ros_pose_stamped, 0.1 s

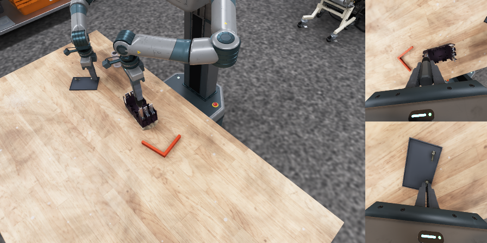R 604 -144 19, 0 0 -100, -61 -79 1, 5. L 608 289 229, -1 4 -100, -26 -96 -4, 29. Base. Camera 1005 968 1083, -41 -42 -81, -72 70 0
right_pose: {position: {x: 0.6035, y: -0.1442, z: 0.0187}, orientation: {x: 0.947, y: -0.321, z: -0.001, w: 0.003}}
right_gripper: {position: 0.0049}
left_pose: {position: {x: 0.6084, y: 0.2891, z: 0.2292}, orientation: {x: -0.991, y: 0.131, z: 0.007, w: 0.019}}
left_gripper: {position: 0.0289}
base: {forward: 0.0000, left: 0.0000, turn_left: 0.000}

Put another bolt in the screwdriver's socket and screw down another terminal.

right_pose: {position: {x: 0.6032, y: -0.1437, z: 0.0180}, orientation: {x: 0.947, y: -0.321, z: -0.001, w: 0.001}}
right_gripper: {position: 0.0000}
left_pose: {position: {x: 0.6089, y: 0.2936, z: 0.2271}, orientation: {x: -0.991, y: 0.131, z: 0.008, w: 0.006}}
left_gripper: {position: 0.0002}
base: {forward: 0.0000, left: 0.0001, turn_left: 0.000}
